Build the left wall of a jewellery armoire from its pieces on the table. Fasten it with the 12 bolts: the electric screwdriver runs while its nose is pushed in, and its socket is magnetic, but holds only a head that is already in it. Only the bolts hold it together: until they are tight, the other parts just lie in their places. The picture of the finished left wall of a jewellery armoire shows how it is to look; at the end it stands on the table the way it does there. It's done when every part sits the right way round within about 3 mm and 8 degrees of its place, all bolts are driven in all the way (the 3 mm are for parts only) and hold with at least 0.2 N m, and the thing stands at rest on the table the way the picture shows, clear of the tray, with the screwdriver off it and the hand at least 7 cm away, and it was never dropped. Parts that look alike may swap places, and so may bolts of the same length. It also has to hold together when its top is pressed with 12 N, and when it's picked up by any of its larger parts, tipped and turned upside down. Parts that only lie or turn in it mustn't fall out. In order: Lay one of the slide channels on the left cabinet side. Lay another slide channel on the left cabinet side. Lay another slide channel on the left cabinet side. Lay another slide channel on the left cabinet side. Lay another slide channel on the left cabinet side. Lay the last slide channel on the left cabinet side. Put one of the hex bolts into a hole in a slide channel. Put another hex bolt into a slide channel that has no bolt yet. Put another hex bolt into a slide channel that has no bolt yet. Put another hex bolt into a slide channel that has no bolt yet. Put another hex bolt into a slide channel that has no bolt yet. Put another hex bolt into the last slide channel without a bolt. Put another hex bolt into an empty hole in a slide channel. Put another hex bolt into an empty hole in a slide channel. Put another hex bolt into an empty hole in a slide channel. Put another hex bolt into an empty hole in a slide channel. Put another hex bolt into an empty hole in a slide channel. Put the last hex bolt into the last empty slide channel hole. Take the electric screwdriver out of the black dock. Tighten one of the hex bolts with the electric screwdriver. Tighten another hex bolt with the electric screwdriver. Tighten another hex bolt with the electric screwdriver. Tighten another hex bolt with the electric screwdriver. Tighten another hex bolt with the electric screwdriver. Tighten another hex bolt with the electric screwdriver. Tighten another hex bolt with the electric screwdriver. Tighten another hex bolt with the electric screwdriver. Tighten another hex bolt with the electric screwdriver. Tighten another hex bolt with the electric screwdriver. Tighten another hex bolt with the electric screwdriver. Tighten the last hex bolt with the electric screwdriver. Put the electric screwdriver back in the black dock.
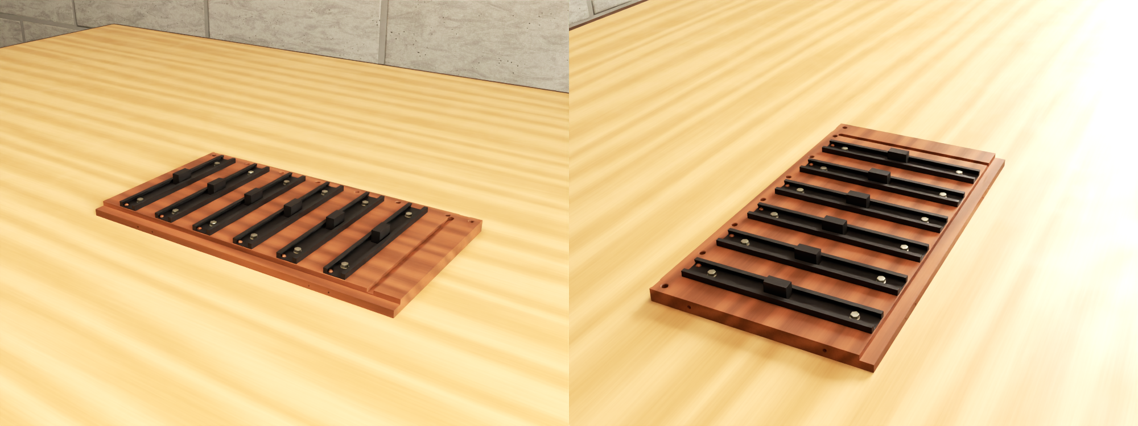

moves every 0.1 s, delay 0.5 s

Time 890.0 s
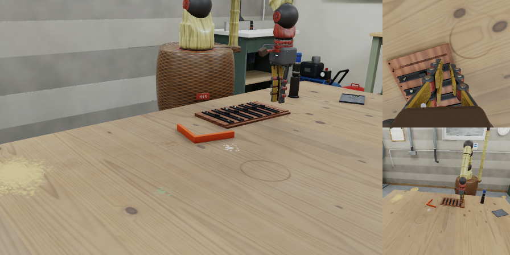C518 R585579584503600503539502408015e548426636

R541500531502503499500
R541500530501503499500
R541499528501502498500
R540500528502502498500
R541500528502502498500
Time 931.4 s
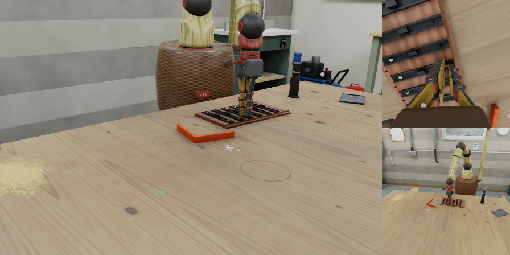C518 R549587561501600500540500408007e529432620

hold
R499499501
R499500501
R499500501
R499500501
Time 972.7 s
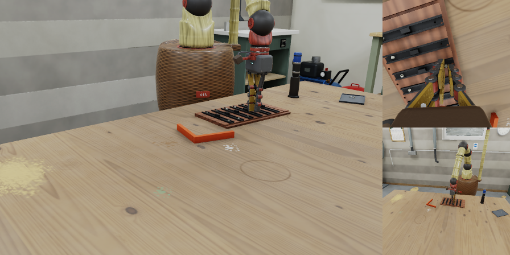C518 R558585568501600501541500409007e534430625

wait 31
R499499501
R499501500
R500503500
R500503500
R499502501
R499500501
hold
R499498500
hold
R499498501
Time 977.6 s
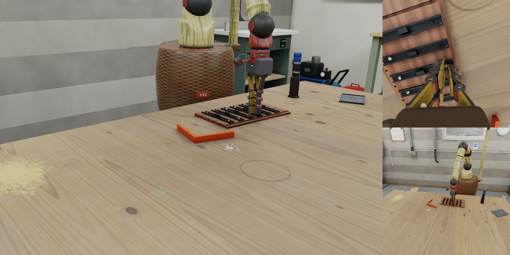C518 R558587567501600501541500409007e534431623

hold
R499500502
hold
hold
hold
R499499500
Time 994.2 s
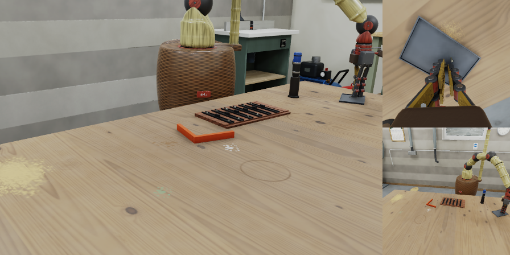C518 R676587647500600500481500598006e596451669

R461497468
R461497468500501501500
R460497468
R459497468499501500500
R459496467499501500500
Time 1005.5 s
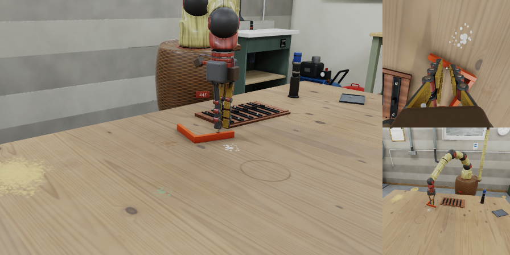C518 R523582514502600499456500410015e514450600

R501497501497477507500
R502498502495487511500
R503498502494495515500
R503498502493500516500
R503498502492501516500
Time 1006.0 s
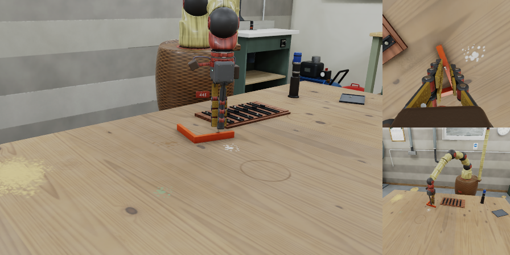C518 R523582514500600500527500404015e515450600

R502499503492500517500
R502498502492500517500
R503498502492501516500
R503499501492501516500
R502501502492501517500e524519496
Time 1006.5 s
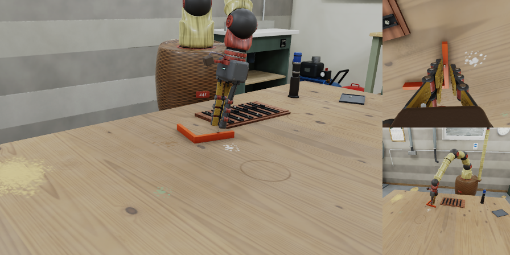C518 R524582514478597490542500409015e524448604

R502501502492500517500
R502501502492500516500
R501502503492501516500
R501501502492501516500
R502502502492500517500
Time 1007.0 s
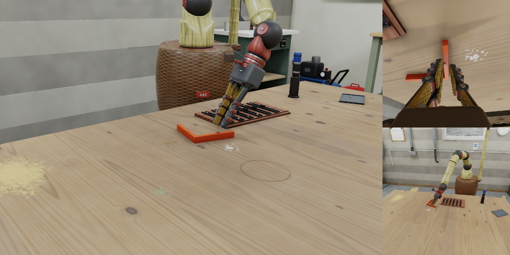C518 R526582515452585477543500410015e536453606

R502503502492500517500
R501504502492500516496
R500503502492500516500
R500503503492500516500
R500502503493500513506
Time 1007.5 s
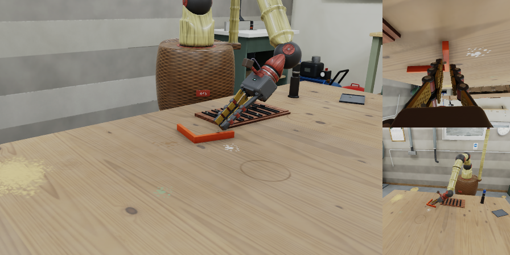C518 R527584516430563468542501409015e547465605

R500501502495500509500
R500499501497500505500
hold
hold
hold
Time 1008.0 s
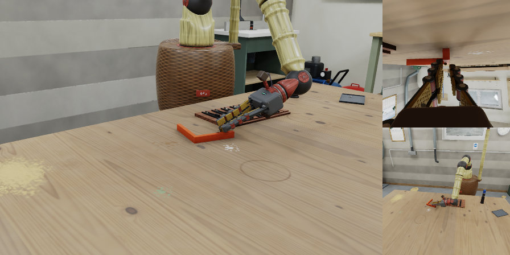C518 R527586517415536461542501409010e554482604

hold
hold
hold
hold
hold
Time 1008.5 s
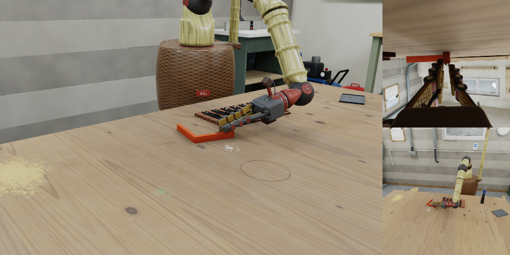C518 R528587517413529460542501409011e555485604

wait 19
R497499501500499500500
R496499500
R495499500500499500500
R494498500500498500500
R494499500500498500500
R495498499
R496499500
hold
R499499501
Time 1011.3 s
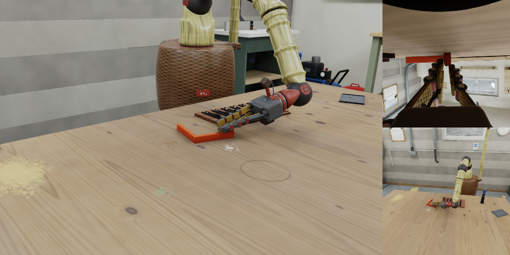C518 R526587516414529459543501410011e554485604

hold
hold
hold
hold
hold
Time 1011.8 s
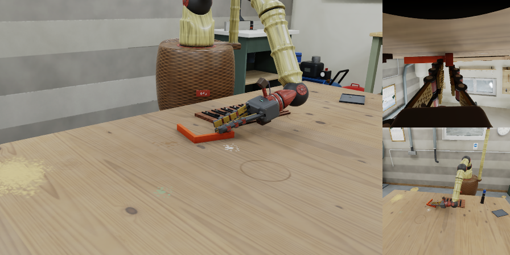C518 R525587516414529458545501411011e554484604

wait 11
R499498501500499500497
hold
hold
hold
hold
R499499501500500500497
hold
hold
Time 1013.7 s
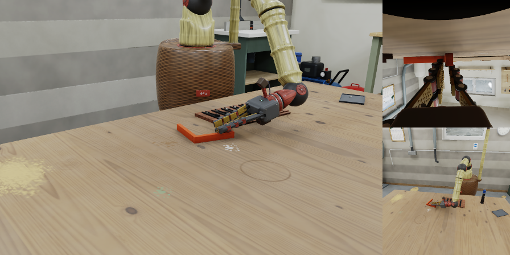C518 R525587516415529457545501411011e554484604

hold
hold
hold
hold
R498498501
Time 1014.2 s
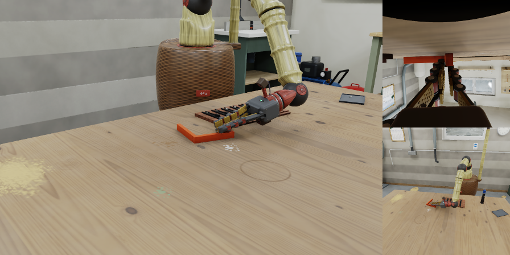C518 R525587516414529457545501411006e554484604

R498497501
R498494501
R499489502
R499484503
R500481505500501498500
R503482509501501496500
R508484515504500492500
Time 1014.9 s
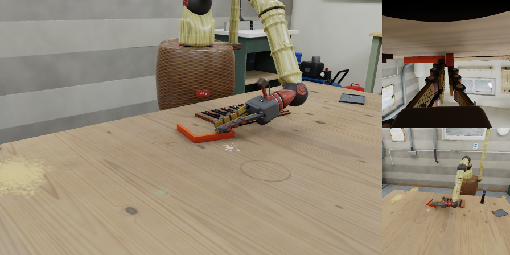C518 R525587516415529457545501411006e553483604

R514489523506500487500
R520493529508501482500
R523499534510501480500
R525500536511500478500
R526501537512500478500
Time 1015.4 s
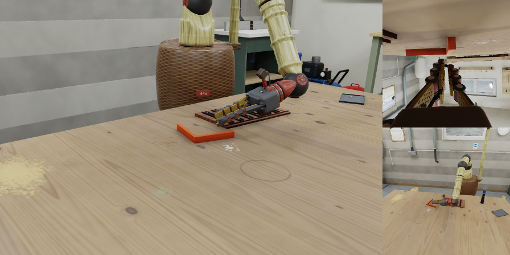C518 R526580519416533457545501411006e553472607

R527501537512501477500
R528502537512501477500
R528501537512501477500
R527500537512501477500
R526499536512500477500
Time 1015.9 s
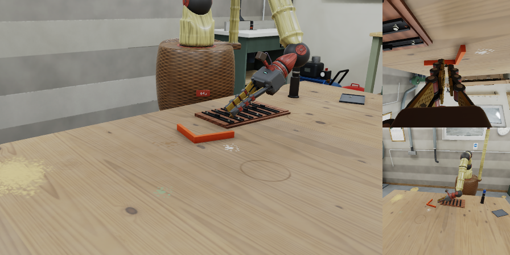C518 R538578536432565465546500411006e551448618

R526498536512500477500
R526499536512500478500
R523502533510501480500
R519506527509501483500
R513509520507500487500
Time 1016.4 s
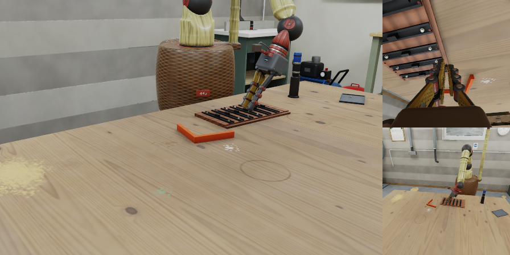C518 R553579556464591481545500411006e544432627

R508510511504500492500
R503510505502500496500
R500507503
R499503501
R499499500500500499500
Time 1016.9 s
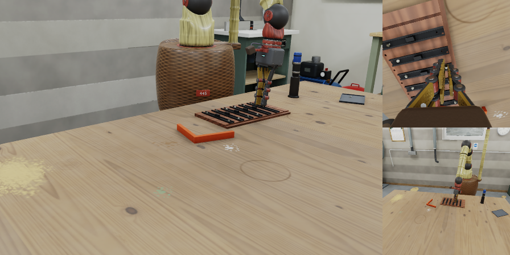C518 R565580572496600498545500410006e539426629

hold
R499498501
hold
hold
hold
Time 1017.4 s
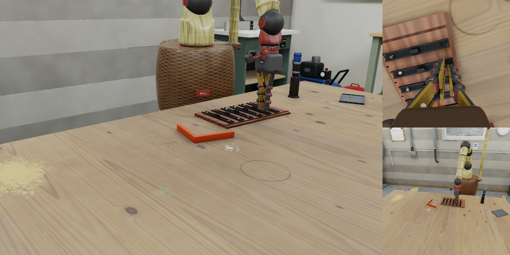C518 R567585574501600500545500410006e539428627

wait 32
R499500501
R499502501
R499502501
R499501501
R499501501
hold
R498499500
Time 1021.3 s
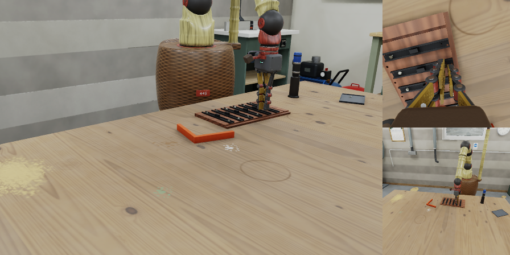C518 R567585574501600500545500410006e539429627

hold
hold
R500499502
hold
R500499501
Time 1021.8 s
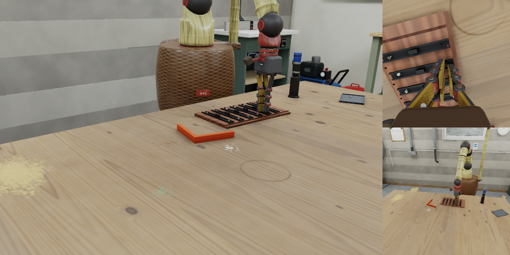C518 R567586574501600500545500410006e539429626

R499498499
R499498499
R498499500
hold
hold
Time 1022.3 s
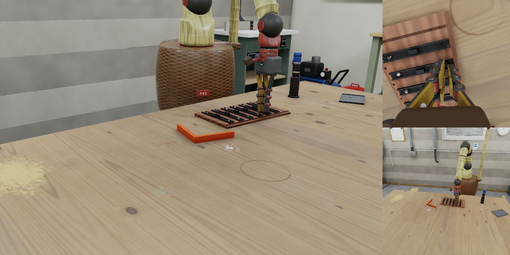C518 R567587574501600500545500410006e539429626

R499499501
hold
R499500501
R499501501
hold
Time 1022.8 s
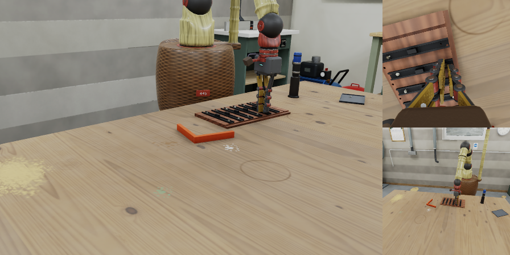C518 R566587574502600500545500410006e539429626

hold
hold
hold
hold
hold
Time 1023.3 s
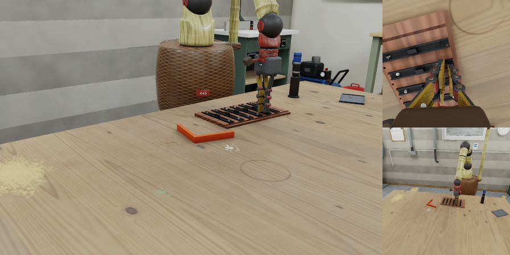C518 R566587574502600500545499410006e539430626

hold
R500499501
R500498501
hold
hold
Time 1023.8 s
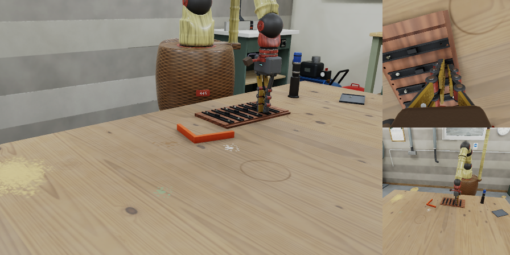C518 R566587574502600500545500410006e539430626

hold
R499498502
hold
R499498502
R500498501
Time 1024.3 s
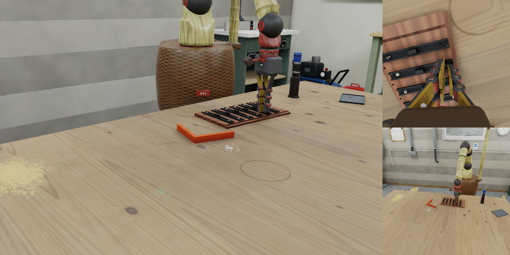C518 R567587574501600500545500410006e539430626

R500499500
R500499499
R498499499
hold
hold
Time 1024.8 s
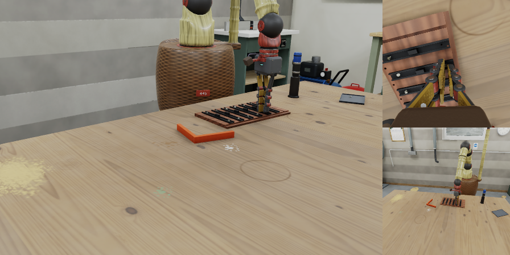C518 R567587574501600500545500410006e540429627

R499499502
hold
R499500502
hold
hold
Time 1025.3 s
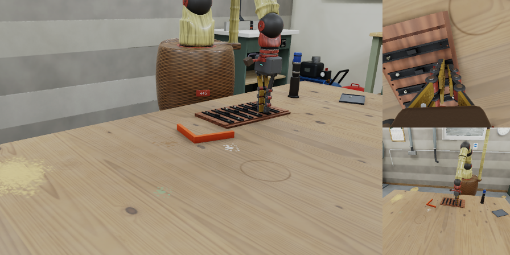C518 R567587574502600500545500410006e539430626

R498501501
R499502502
hold
hold
hold
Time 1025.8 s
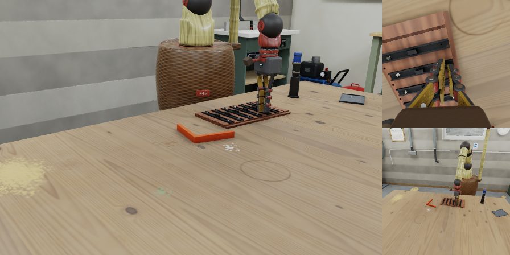C518 R567587574502600500545499410006e540430626

hold
hold
hold
hold
hold
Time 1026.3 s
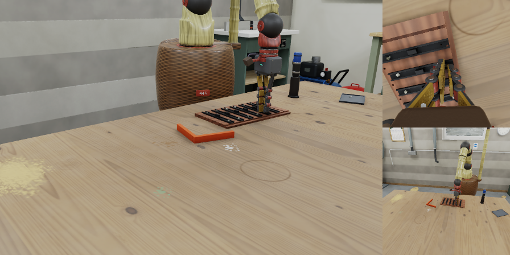C518 R567587574502600500545499410006e540430626

hold
hold
hold
hold
hold
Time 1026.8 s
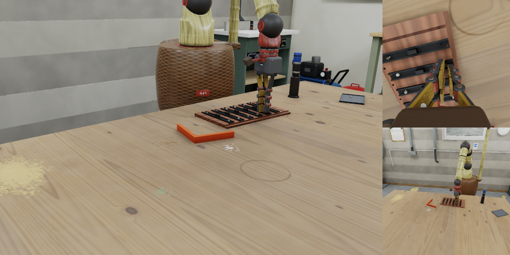C518 R567587574502600500545499410006e540430626

hold
hold
hold
hold
hold
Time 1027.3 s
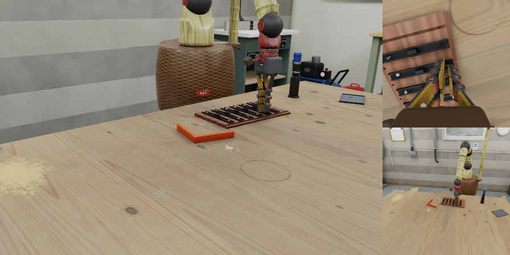C518 R567587574502600500545499410006e540430626

hold
hold
hold
hold
hold
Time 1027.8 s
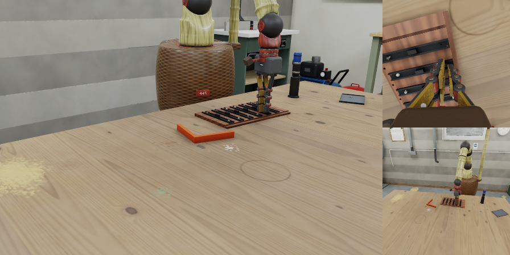C518 R567587574502600500545499410005e540430626

hold
hold
hold
hold
hold
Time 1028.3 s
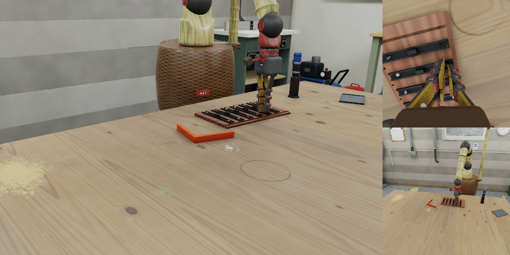C518 R567587574502600500545499410005e540430626

hold
hold
hold
hold
hold
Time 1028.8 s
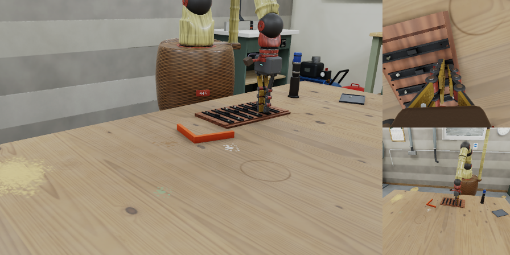C518 R567587574502600500545499410005e540430626

hold
hold
hold
hold
hold
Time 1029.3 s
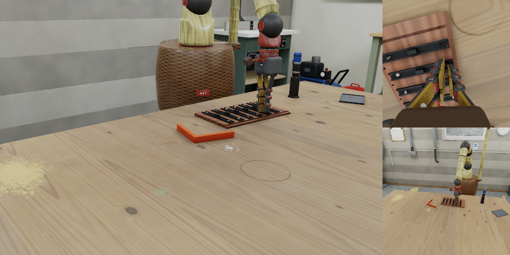C518 R567587574502600500545499410005e540430626

hold
hold
hold
hold
hold
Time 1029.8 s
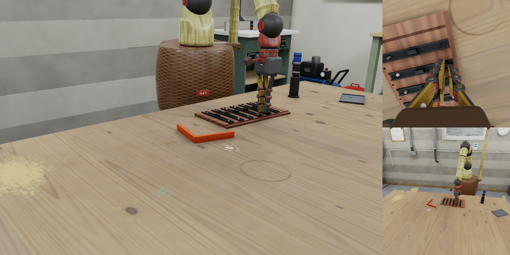C518 R567587574502600500545499410005e540430626

hold
hold
hold
hold
hold
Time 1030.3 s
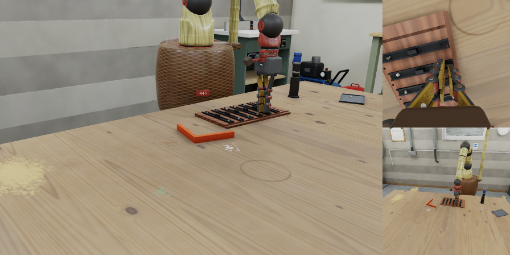C518 R567587574502600500545499410005e540430626

hold
hold
hold
hold
hold
